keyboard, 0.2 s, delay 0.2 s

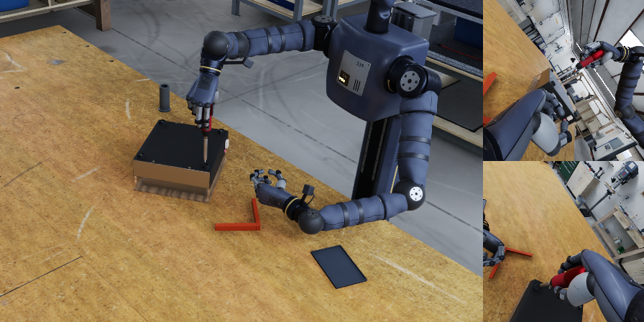R -44 875 1525, 0 100 9, -30 9 -95, 22, tips 15 29 124, 23 66 125, 6 66 125, -10 43 56, -22 42 51. L 138 1020 1511, -12 -17 98, 99 0 12, 3, tips 18 -34 106, 18 -60 108, 6 -43 74, -10 -40 66, -21 -39 60. Base. Camera 1152, 4 55 84, 100 -6 0

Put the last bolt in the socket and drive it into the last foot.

R> x15
